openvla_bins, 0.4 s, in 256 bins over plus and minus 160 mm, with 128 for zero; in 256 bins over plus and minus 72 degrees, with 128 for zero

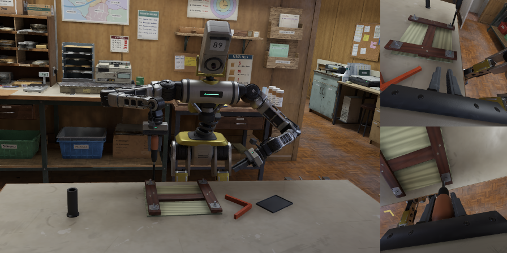R -162 100 1631, -6 96 28, -99 -2 -15, 34. L 213 196 1677, -85 52 6, -10 -28 95, 15. Base. Camera 1515, 6 -96 -28

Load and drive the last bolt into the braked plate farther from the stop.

128 130 129 128 128 128 57 128 128 128 128 128 128 35 128 128 128
